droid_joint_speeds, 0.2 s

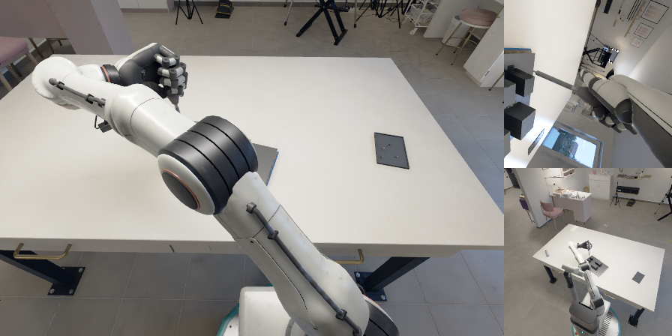R joints -53 42 59 -117 125 -21, 606 302 219, 1 -96 -29, 100 2 -2, 0, tips 93 135 113, 30 46 98, 8 45 82, -17 46 77, -41 59 63. Torso joints 290. Base. Head 0 50. Camera 18 159 592, 64 0 -77, 0 -100 0

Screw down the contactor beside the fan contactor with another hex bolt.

[-0.02, 0.05, 0.16, 0.05, -0.04, 0.19, 1.00, 0.000, 0.000, 0.000, 0.000, 0.000, 0.000, 0.000, 0.000, 0.000, 0.000, 0.000, 0.000, 0.000, 0.000, 0.000, 0.000, 0.000, 0.000, 0.00, 0.00, 0.00]
